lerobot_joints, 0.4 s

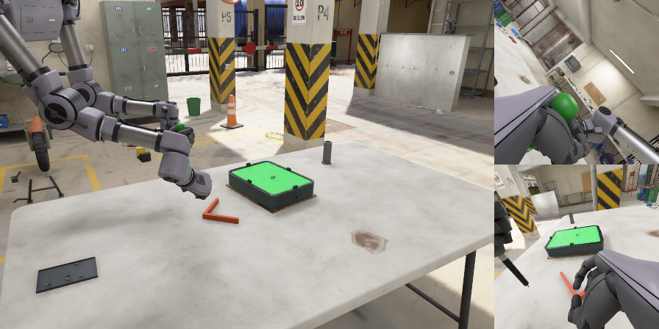R joints 23 -3 52 49 -64 -25, 494 -63 138, -37 59 -72, 90 42 -12, 1, tips 15 35 108, 22 58 110, 5 44 75, -11 40 66, -27 38 59. L joints 3 -2 81 93 -66 -9, 437 -7 293, -23 -97 1, -97 23 -2, 0, tips 15 -22 123, 19 -28 114, 5 -43 76, -11 -39 75, -27 -36 73. Torso joints 683. Base. Camera 668 -1129 641, 0 93 -37, 100 -1 -1
{"right_j1.pos": 22.6, "right_j2.pos": -3.3, "right_j3.pos": 51.9, "right_j4.pos": 48.8, "right_j5.pos": -64.2, "right_j6.pos": -24.8, "right_grip.pos": 1, "right_thumb_x.pos": 15.3, "right_thumb_y.pos": 35.3, "right_thumb_z.pos": 108.2, "right_index_x.pos": 21.9, "right_index_y.pos": 57.9, "right_index_z.pos": 109.8, "right_middle_x.pos": 5.0, "right_middle_y.pos": 43.9, "right_middle_z.pos": 74.6, "right_ring_x.pos": -11.3, "right_ring_y.pos": 40.1, "right_ring_z.pos": 65.9, "right_little_x.pos": -27.1, "right_little_y.pos": 38.0, "right_little_z.pos": 59.0, "left_j1.pos": 2.7, "left_j2.pos": -1.5, "left_j3.pos": 80.7, "left_j4.pos": 92.8, "left_j5.pos": -66.2, "left_j6.pos": -8.8, "left_grip.pos": 0, "left_thumb_x.pos": 14.7, "left_thumb_y.pos": -21.7, "left_thumb_z.pos": 123.4, "left_index_x.pos": 18.9, "left_index_y.pos": -27.9, "left_index_z.pos": 114.1, "left_middle_x.pos": 5.0, "left_middle_y.pos": -43.1, "left_middle_z.pos": 76.2, "left_ring_x.pos": -11.0, "left_ring_y.pos": -39.2, "left_ring_z.pos": 74.7, "left_little_x.pos": -26.5, "left_little_y.pos": -36.3, "left_little_z.pos": 72.6, "t1.pos": 683.1, "forward.pos": 0.0, "left.pos": 0.0, "turn_left.pos": 0.0}

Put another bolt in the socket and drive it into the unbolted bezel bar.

{"right_j1.pos": 22.9, "right_j2.pos": -3.3, "right_j3.pos": 51.6, "right_j4.pos": 48.9, "right_j5.pos": -64.1, "right_j6.pos": -24.9, "right_grip.pos": 1, "right_thumb_x.pos": 15.4, "right_thumb_y.pos": 35.1, "right_thumb_z.pos": 108.2, "right_index_x.pos": 22.1, "right_index_y.pos": 57.3, "right_index_z.pos": 109.9, "right_middle_x.pos": 5.0, "right_middle_y.pos": 43.9, "right_middle_z.pos": 74.0, "right_ring_x.pos": -11.5, "right_ring_y.pos": 40.1, "right_ring_z.pos": 66.0, "right_little_x.pos": -27.2, "right_little_y.pos": 38.0, "right_little_z.pos": 59.1, "left_j1.pos": 2.8, "left_j2.pos": -1.5, "left_j3.pos": 80.9, "left_j4.pos": 92.3, "left_j5.pos": -66.2, "left_j6.pos": -8.6, "left_grip.pos": 0, "left_thumb_x.pos": 19.6, "left_thumb_y.pos": -40.0, "left_thumb_z.pos": 120.2, "left_index_x.pos": 17.9, "left_index_y.pos": -13.0, "left_index_z.pos": 100.8, "left_middle_x.pos": 5.0, "left_middle_y.pos": -42.4, "left_middle_z.pos": 72.5, "left_ring_x.pos": -11.0, "left_ring_y.pos": -40.6, "left_ring_z.pos": 65.8, "left_little_x.pos": -26.7, "left_little_y.pos": -37.3, "left_little_z.pos": 58.9, "t1.pos": 683.2, "forward.pos": 75.6, "left.pos": 53.1, "turn_left.pos": -5.7}
